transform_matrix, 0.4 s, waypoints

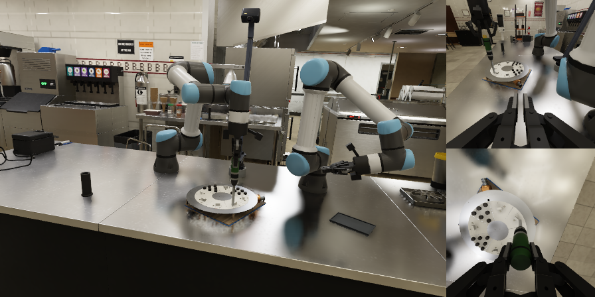R 496 67 238, 0 -1 -100, 98 22 0, 30. L 359 427 200, -9 -95 -29, -100 10 0, 8. Camera 1476 231 532, -95 -21 -25, -23 97 5
right matrix: -0.216 0.976 0.003 0.496 0.976 0.216 -0.008 0.067 -0.009 0.001 -1.000 0.238; gripper: 0.030
left matrix: -0.031 -0.995 -0.091 0.359 -0.286 0.096 -0.953 0.427 0.958 -0.004 -0.288 0.200; gripper: 0.008

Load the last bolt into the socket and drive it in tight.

right matrix: -0.216 0.976 0.004 0.497 0.976 0.216 -0.009 0.069 -0.009 0.002 -1.000 0.236; gripper: 0.000
left matrix: -0.031 -0.995 -0.090 0.359 -0.284 0.095 -0.954 0.427 0.958 -0.004 -0.286 0.200; gripper: 0.009
